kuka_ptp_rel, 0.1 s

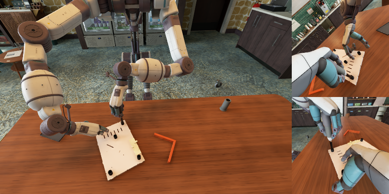R joints 89 36 -121 61 -31 62 114, 648 -237 809, -52 4 -85, 27 96 -12, 60, tips 21 3 153, 22 113 155, 9 54 93. L joints 48 18 -61 107 15 -89 47, 594 -95 894, -3 8 -100, -96 27 5, 18, tips 22 -38 152, 34 -80 154, 9 -74 155. Torso joints 554. Base. Camera 1112 38 1487, -73 3 -68, 5 100 -2

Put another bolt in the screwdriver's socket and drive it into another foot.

R: GRIP(60.7)
L: PTP_REL {A1 -0.13, A2 0.06, A3 -0.03, A4 -0.07, A5 -0.10, A6 0.19, A7 0.00}
L: GRIP(3.3)
